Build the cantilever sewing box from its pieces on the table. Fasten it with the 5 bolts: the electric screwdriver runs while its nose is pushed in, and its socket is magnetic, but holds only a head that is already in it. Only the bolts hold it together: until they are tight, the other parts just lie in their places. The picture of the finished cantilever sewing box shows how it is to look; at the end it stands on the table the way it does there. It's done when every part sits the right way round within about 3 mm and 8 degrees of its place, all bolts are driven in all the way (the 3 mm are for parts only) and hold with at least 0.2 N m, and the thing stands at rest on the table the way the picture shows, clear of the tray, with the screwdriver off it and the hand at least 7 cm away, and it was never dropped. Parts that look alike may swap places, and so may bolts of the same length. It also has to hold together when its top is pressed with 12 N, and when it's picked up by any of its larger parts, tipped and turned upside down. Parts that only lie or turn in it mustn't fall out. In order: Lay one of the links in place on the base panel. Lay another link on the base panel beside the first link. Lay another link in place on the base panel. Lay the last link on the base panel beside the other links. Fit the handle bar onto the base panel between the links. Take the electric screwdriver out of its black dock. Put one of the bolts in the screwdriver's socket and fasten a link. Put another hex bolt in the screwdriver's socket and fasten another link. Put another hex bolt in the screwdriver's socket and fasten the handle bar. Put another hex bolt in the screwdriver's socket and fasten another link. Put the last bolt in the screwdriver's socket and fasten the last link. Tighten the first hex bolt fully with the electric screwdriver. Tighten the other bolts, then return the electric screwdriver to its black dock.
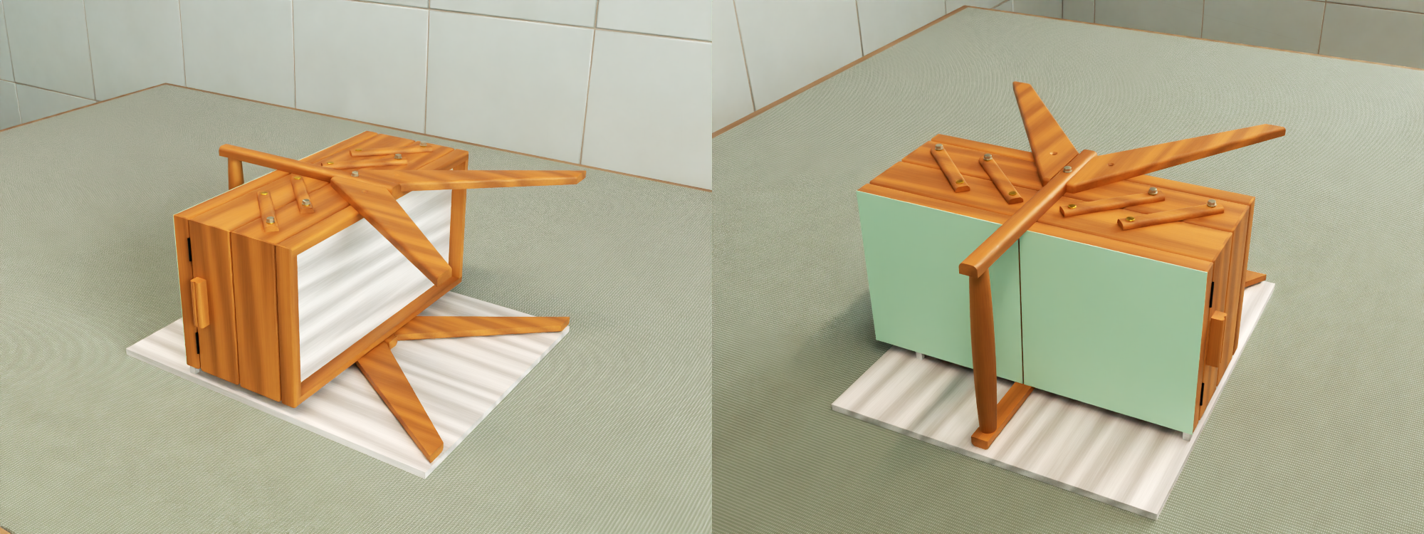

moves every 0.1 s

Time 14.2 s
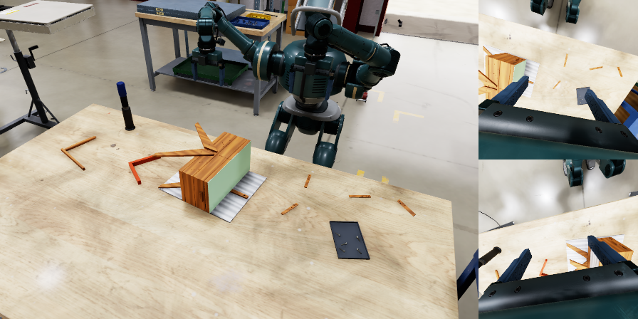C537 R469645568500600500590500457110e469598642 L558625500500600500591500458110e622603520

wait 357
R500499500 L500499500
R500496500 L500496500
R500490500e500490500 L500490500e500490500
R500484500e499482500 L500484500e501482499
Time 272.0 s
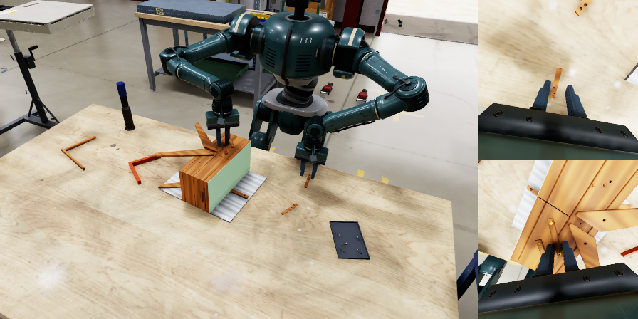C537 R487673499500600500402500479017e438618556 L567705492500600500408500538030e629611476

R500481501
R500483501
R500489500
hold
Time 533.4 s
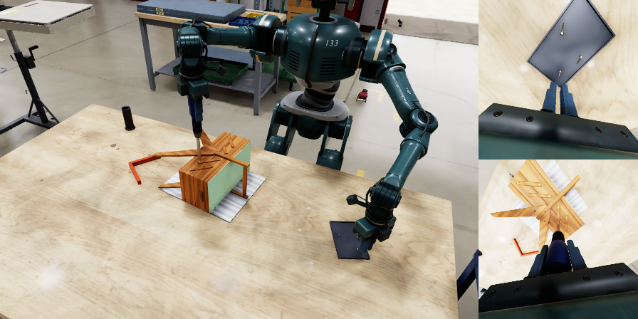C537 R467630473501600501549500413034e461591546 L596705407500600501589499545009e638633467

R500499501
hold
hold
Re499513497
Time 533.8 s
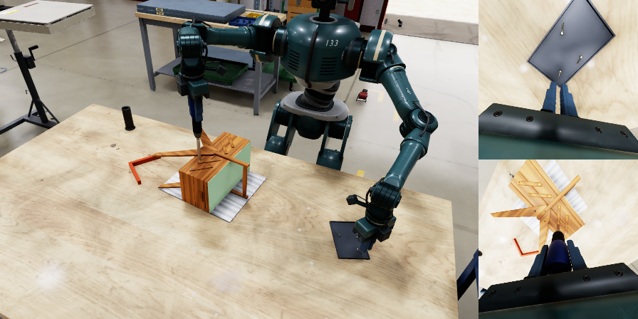C537 R467630474501600501549500413034e461591546 L596705407500600501589499545009e638633467

hold
hold
R500501500
R500503499
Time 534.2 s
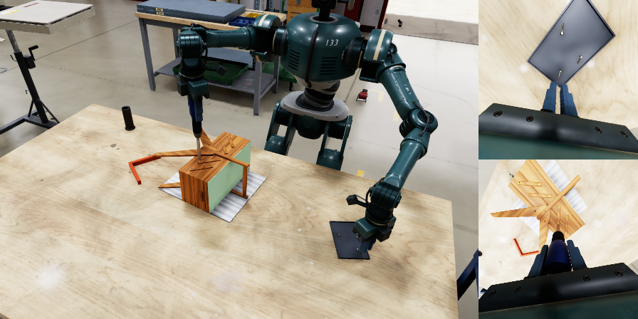C537 R467630474501600501549500413034e461594546 L596705407500600501589499545009e638633467

R500505500
R501507500
R500507500
R499505500500500499500
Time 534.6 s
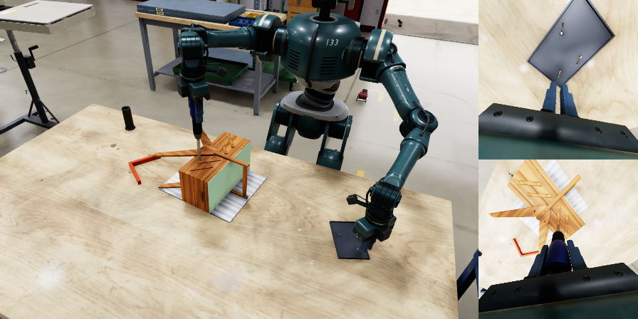C537 R467631474500600501549500413034e460595546 L596705407500600501589500545009e638633467

R499505500
R500506499
R500506500
hold
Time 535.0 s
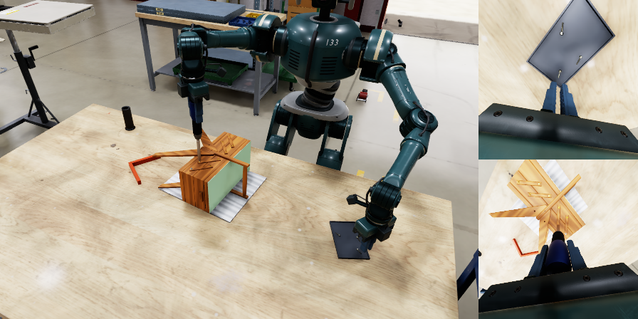C537 R467631473500600501549500413034e460595546 L596705407500600501589500545009e638633467

hold
R499506499
R500506499
R501506500
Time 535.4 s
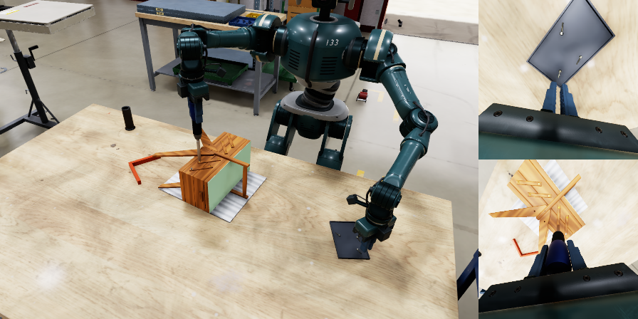C537 R467632473501600501549500413034e460595546 L596705407500600501589500545009e638633467

R500506500
R499506500
hold
R500507499
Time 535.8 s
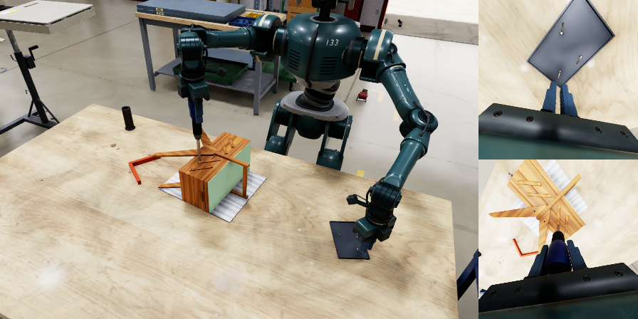C537 R467632474500600500549500413034e460595546 L596705407500600501589500545009e638633467

hold
R500506500
hold
R499506499
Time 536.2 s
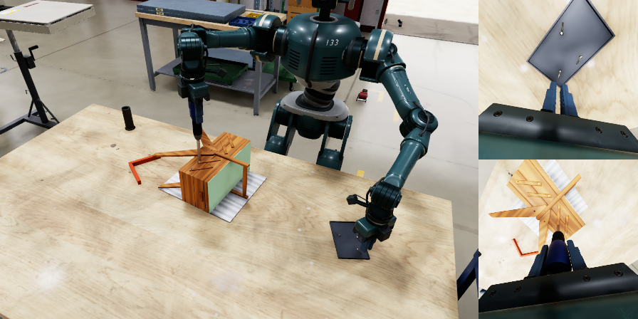C537 R467632474500600500549500413034e460595546 L596705407500600501589500545009e638633467

R500506499
R501507500
R500506500
R499506500
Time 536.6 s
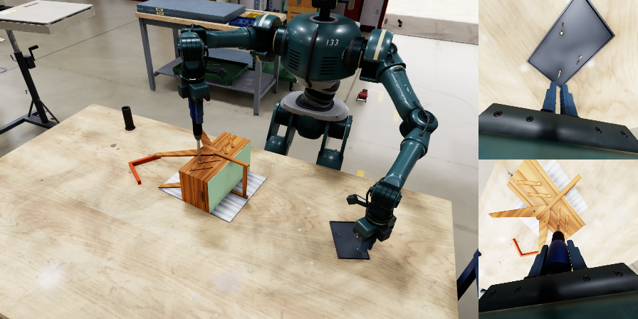C537 R467632474500600500549500413034e460595546 L596705407500600501589500545009e638633467

hold
R500507499
hold
R500506500
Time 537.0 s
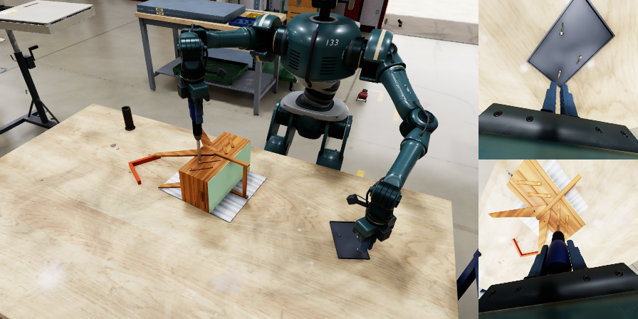C537 R467632474500600501549500413034e460595546 L596705407500600501589500545009e638633467

hold
hold
R500507500
hold
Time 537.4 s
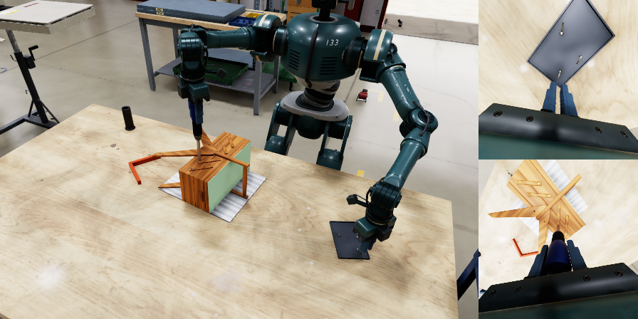C537 R467632474500600500549500413034e460595546 L596705407500600501589500545009e638633467

hold
hold
hold
hold
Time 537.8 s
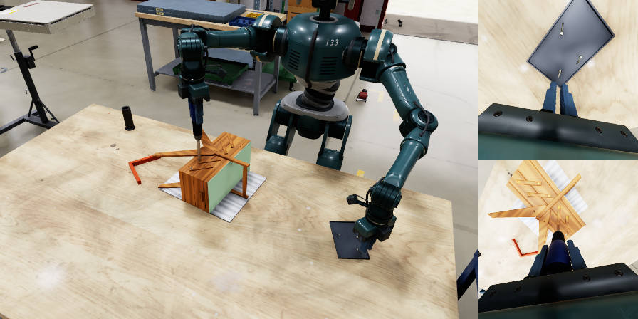C537 R467633474500600500549500413034e460595546 L596705407500600501589500545009e638633467

hold
hold
R500507499
hold
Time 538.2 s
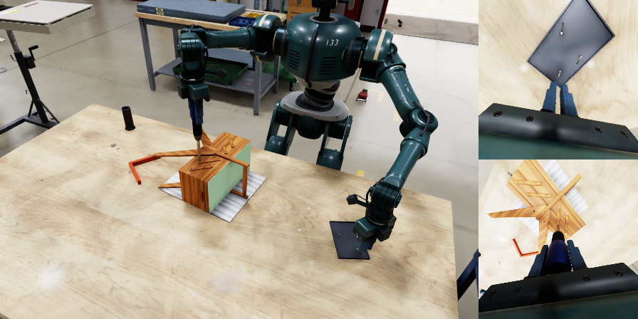C537 R467633474500600500549500413034e460596546 L596705407500600501589500545009e638633467

hold
hold
hold
hold
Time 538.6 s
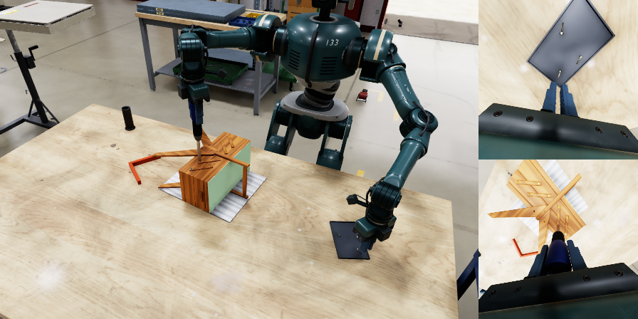C537 R467633474500600501549500413034e460596546 L596705407500600501589500545009e638633467

hold
hold
hold
R500506500
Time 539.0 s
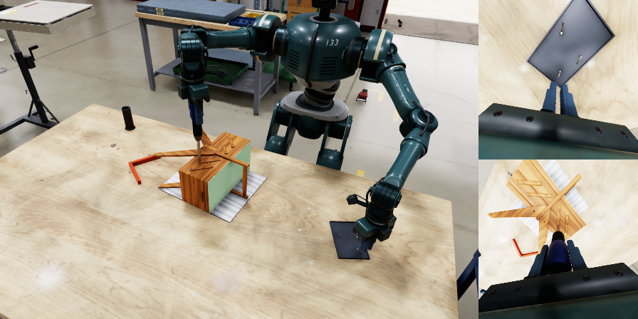C537 R467633474500600501549500413034e460596546 L596705407500600501589500545009e638633467

hold
R500507500
hold
hold
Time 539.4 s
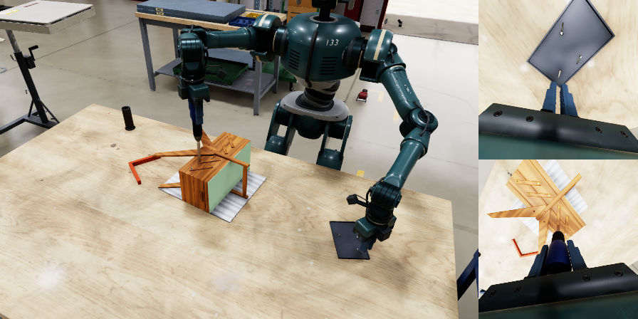C537 R467633474500600500549500413034e460596546 L596705407500600501589500545009e638633467

hold
hold
hold
hold
